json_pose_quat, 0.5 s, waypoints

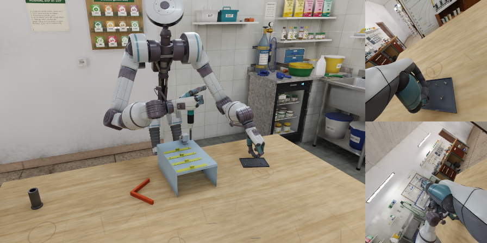R 617 22 403, -54 84 5, 84 54 3, 0, tips 85 117 98, 32 51 85, 7 51 84. L 718 325 37, 7 2 -100, -98 -17 -7, 0, tips 24 -50 132, 28 -66 135, 9 -56 81. Base. Camera 1755 -470 752, -88 30 -37, 33 94 -1
{"right": {"position": [0.617, 0.022, 0.403], "rotation": [0.630, -0.321, -0.612, -0.355], "gripper": 0.000, "thumb": [0.085, 0.117, 0.098], "index": [0.032, 0.051, 0.085], "middle": [0.007, 0.051, 0.084]}, "left": {"position": [0.718, 0.325, 0.037], "rotation": [0.030, -0.764, 0.644, -0.021], "gripper": 0.000, "thumb": [0.024, -0.050, 0.132], "index": [0.028, -0.066, 0.135], "middle": [0.009, -0.056, 0.081]}, "base": [0.000, 0.000, 0.000]}

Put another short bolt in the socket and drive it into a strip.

{"right": {"position": [0.629, 0.061, 0.427], "rotation": [0.626, -0.323, -0.614, -0.354], "thumb": [0.083, 0.118, 0.098], "index": [0.032, 0.053, 0.078], "middle": [0.007, 0.053, 0.077]}, "left": {"position": [0.719, 0.298, 0.084], "rotation": [0.176, -0.689, 0.704, 0.001], "thumb": [0.025, -0.053, 0.131], "index": [0.029, -0.063, 0.133]}, "base": [-0.001, 0.000, 0.000]}
